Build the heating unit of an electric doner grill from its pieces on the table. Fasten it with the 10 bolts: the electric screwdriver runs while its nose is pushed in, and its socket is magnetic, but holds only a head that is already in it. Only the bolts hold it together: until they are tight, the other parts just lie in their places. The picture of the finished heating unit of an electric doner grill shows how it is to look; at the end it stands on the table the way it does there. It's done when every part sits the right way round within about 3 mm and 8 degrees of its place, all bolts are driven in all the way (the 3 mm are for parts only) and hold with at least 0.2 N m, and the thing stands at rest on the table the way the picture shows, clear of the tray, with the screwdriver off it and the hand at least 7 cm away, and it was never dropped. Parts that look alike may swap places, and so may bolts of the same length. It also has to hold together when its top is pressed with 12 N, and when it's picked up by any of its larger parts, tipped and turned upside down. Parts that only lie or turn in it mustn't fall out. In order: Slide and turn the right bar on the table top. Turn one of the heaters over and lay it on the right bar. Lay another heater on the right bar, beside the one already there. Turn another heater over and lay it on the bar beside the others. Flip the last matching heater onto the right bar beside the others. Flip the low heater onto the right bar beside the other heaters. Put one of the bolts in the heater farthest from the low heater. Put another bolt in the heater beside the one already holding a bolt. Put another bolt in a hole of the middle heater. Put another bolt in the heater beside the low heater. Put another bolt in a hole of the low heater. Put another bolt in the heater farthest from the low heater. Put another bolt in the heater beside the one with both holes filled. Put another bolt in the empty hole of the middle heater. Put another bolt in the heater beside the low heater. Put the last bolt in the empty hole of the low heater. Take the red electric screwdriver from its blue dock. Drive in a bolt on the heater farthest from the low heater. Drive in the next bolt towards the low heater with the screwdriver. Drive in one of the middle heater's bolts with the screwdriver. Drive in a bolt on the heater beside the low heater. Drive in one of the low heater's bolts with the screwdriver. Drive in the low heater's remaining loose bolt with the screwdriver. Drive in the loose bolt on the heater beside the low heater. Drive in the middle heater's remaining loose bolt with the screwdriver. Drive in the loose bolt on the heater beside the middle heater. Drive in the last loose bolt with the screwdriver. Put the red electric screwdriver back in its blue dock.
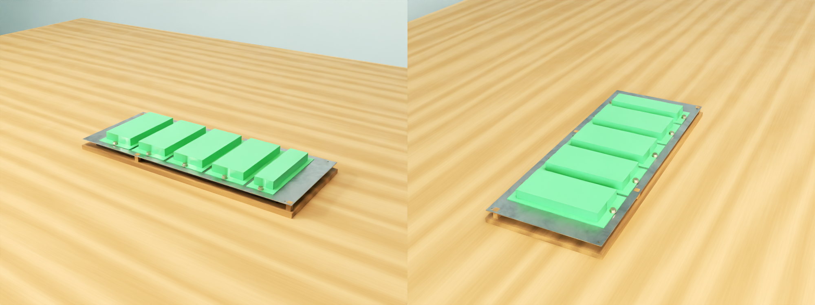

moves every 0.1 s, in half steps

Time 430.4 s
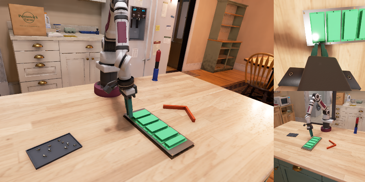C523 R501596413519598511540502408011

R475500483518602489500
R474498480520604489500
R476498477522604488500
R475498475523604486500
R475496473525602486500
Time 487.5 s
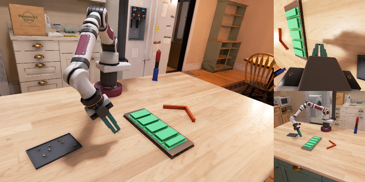C523 R493592381545586523429550451006

R560492525460410504500
R559492523462408503500
R557494523462406503500
R557494523463406501500
R557496523465406500500
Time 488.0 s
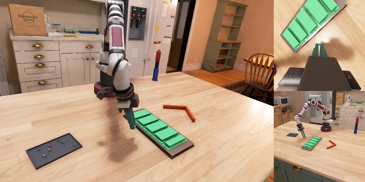C523 R507591387524595520494522403006

R557496523467406500500
R557494521469408501500
R554494520473416500500
R536508514484440500500
R518520506492468500500
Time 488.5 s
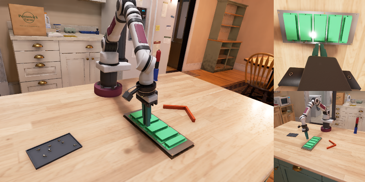C523 R519591391512599511558502419006

R505520503
hold
R498502500500500500500
hold
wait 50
R500502500
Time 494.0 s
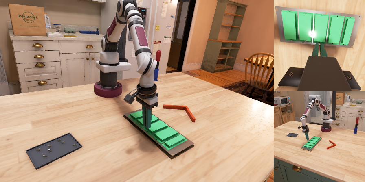C523 R519593391512599511560501420006

R502508500
R502514501
R502516501
R500514500
R500510498
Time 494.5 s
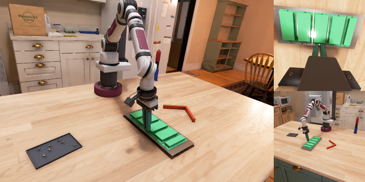C523 R519596391512599511560502420006

R500508500
R500506500
R500506500
R500502500
hold
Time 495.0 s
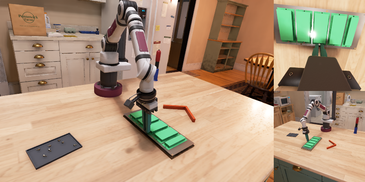C523 R519598391512599511560501420006

hold
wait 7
R500502500498500499500
R498504500
R498504500
R500504502
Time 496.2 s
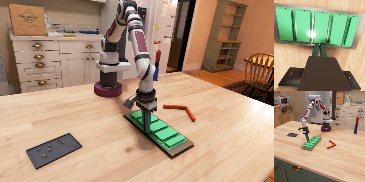C523 R519598391513599510560500420006

R500504502
R500504500
R500506500500500498500
hold
R500504500
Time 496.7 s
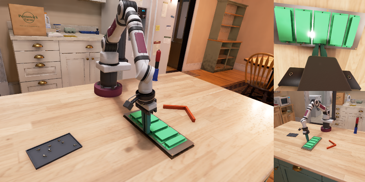C523 R519599391514599510560499420006

hold
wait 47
R500502500498500500514
R500502500498500500505
R500502500500500500500
hold
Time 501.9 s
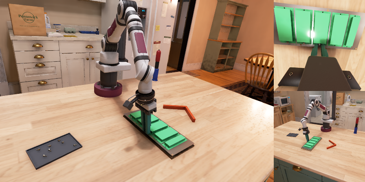C523 R519599391514599509560499420011

hold
hold
hold
hold
hold
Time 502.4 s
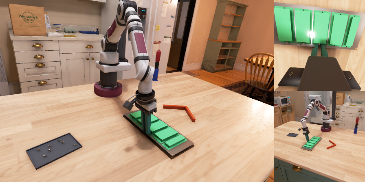C523 R519599391514599509560499420011

hold
hold
hold
hold
hold
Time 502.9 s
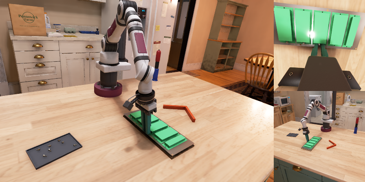C523 R519599391514599509560499420011

hold
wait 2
R500498500
R498480499
R489464497499502502500
R460468487497504511500
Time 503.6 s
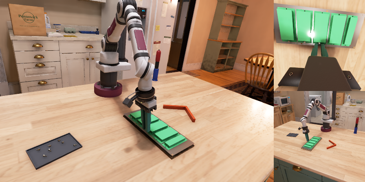C523 R518596391513599509560499420011

R428484476495508522511
R408496469495510528500
R403500464493512529500
R402502460491512531500
R401500458489512531500
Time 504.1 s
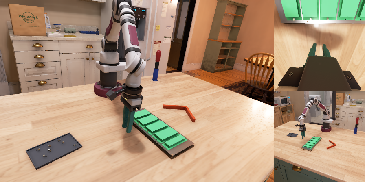C523 R497594383493600503552506415022

R399500459487512532500
R398500461487512530500
R398500463487512530500
R398500463487512530500
R400498463487510530500
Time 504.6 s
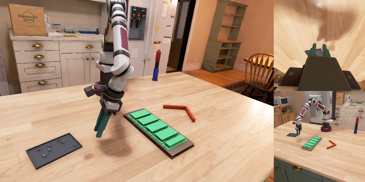C523 R471593373468595495540509409022

R402496462487510530500
R402496460485510530500
R400500463483510531500
R402500462482510529500
R404500462482510529500
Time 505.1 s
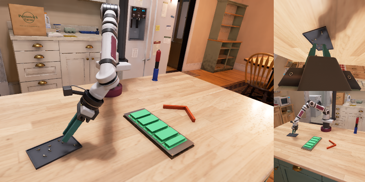C523 R446593364445583488530506405022

R406498461484508529500
R415500465484508527500
R443514477488504517500
R473526490
R491520498
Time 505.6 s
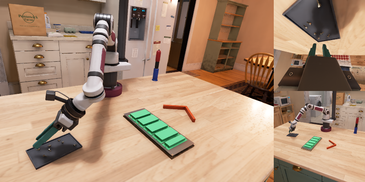C523 R428595357431571483524500403022

R498508500499500502500
R500502500
hold
R500500500
hold
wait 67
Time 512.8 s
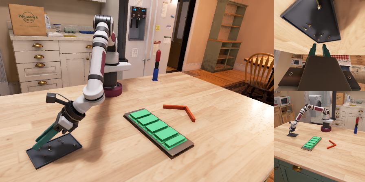C523 R428596357431570483524500403022

R500500500500500500488
R499504502500496500500
R498510507502492500500
R497512505502492500500
R499512502500492500500
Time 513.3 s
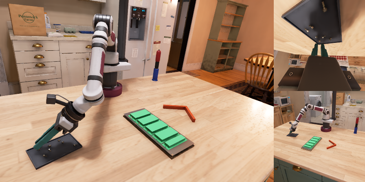C523 R428598358432570480529501404010

R500512500500494500500
R500510500
R500508500
R500506500
R500506500
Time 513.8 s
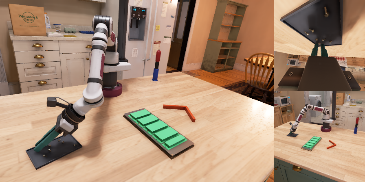C523 R428600358432570479531501405010

R500506500
R500506500
R500504500500500500490
hold
hold
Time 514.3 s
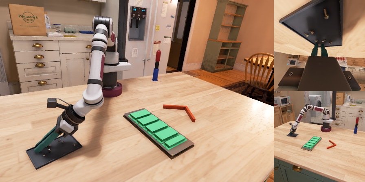C523 R428601358432570479530501405007

hold
R498502500
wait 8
R500502500
hold
R500500500
R500494500
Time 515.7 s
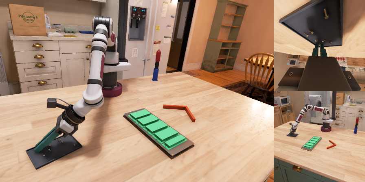C523 R428601358432570479530501405006

R511490495
R532490486
R550496477
R556504476
R545508481
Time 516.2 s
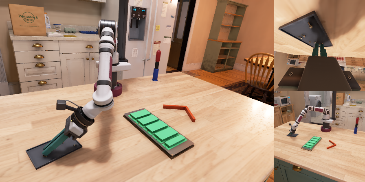C523 R438600354432570479530501405006

R522508490
R505506497
hold
R500502500500498500514
R500502500500498500504
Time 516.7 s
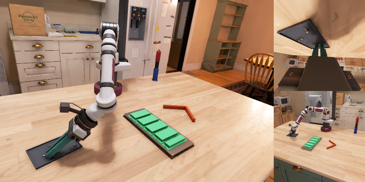C523 R439601353432570478531501405013

hold
hold
hold
R498502500
R498502500497500505500
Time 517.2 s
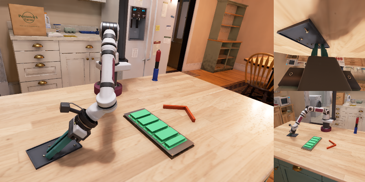C523 R439601353432570478531500405010

R498498500494502516500
R500498502492502527500
R502498501490500533500
R502498501490500533500
R502498500489500531500
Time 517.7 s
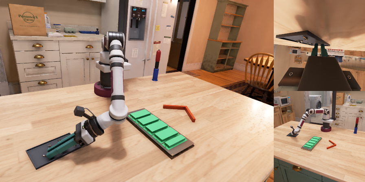C523 R439600353417550474530500405010

R502500500492500525500
hold
hold
hold
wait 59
R500500500500508500500
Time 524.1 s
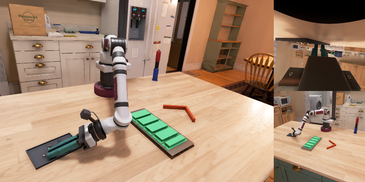C523 R440600353413542472531500405010

R500500502498516500500
R500502502498514500500
R498504500500506500490
hold
hold
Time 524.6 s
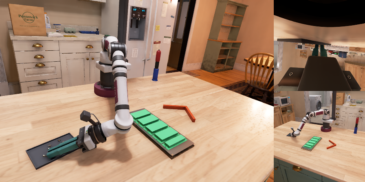C523 R440600353411541479522500403006

hold
hold
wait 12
R502490501
R507470504501500496500
R533464510509498485500
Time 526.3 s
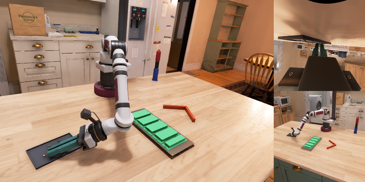C523 R440598354412542479523499403006

R569478522518496473500
R594488530522496464500
R603490534523494461500
R608490535525494459500
R609492535524492457500
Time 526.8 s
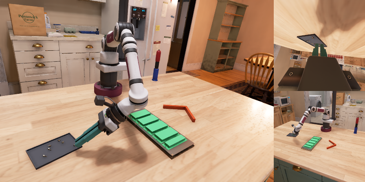C523 R462594361429569485529509405006

R609494533522492457500
R607492532522490455500
R607490532522490455500
R602490531520488456500
R604492530518488456500
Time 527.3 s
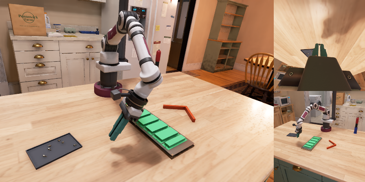C523 R489592369460591495542513410006

R609492531518488454500
R610492531518488454500
R610494529518488454500
R605494526516488455500
R601492525512488456500
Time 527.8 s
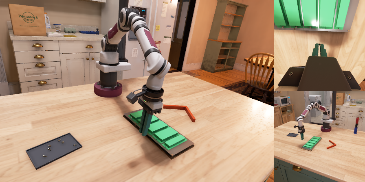C523 R517590377496600506555507417006

R577502518508490465500
R544516512505494478500
R518520506503498489500
hold
R502504500
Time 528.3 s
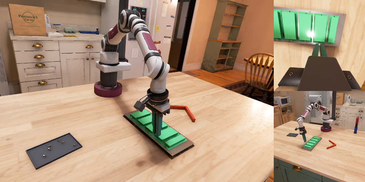C523 R528592380513599511560501420006

hold
hold
hold
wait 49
R500504502
R499512504
